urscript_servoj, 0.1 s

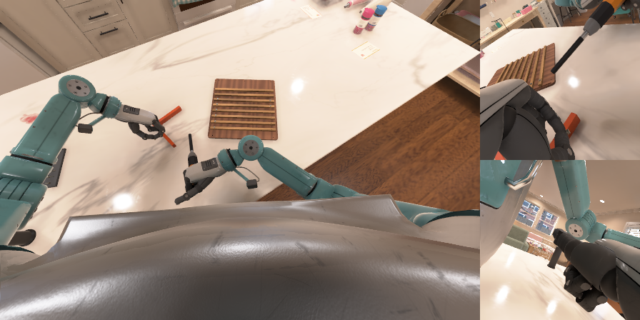R joints 21 9 -52 102 83 -62 -48, 230 137 79, -41 52 -75, -3 81 58, 0, tips 65 95 79, 22 38 60, 5 36 57. L joints 38 45 -30 83 91 -86 -59, 442 275 48, -23 -7 -97, -21 98 -2, 0, tips 18 -39 106, 19 -51 108, 7 -45 63. Torso joints 279. Base. Head -4 68. Camera 136 -4 549, 37 -3 -93, -7 -100 0
servoj([0.3751, 0.1631, -0.9090, 1.7752, 1.4456, -1.0757, -0.8449]) # right
rq_move(255) # right
set_thumb([0.065, 0.095, 0.079]) # right
set_index([0.022, 0.038, 0.060]) # right
set_middle([0.005, 0.036, 0.057]) # right
servoj([0.6622, 0.7879, -0.5149, 1.4507, 1.5905, -1.4958, -1.0248]) # left
rq_move(255) # left
set_thumb([0.018, -0.039, 0.106]) # left
set_index([0.019, -0.051, 0.108]) # left
set_middle([0.007, -0.045, 0.063]) # left
set_torso([0.279])
set_base([0.000, 0.000, 0.0000])
set_head([-0.0678, 1.1861])

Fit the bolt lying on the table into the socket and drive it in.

servoj([0.3693, 0.1392, -0.9748, 1.7585, 1.3804, -1.0602, -0.9271]) # right
set_thumb([0.063, 0.096, 0.079]) # right
set_index([0.023, 0.040, 0.059]) # right
set_middle([0.005, 0.039, 0.055]) # right
servoj([0.7316, 0.7157, -0.5545, 1.3950, 1.5555, -1.5120, -0.9778]) # left
set_thumb([0.018, -0.044, 0.103]) # left
set_index([0.020, -0.046, 0.104]) # left
set_middle([0.007, -0.044, 0.064]) # left
set_base([0.000, 0.000, -0.0001])
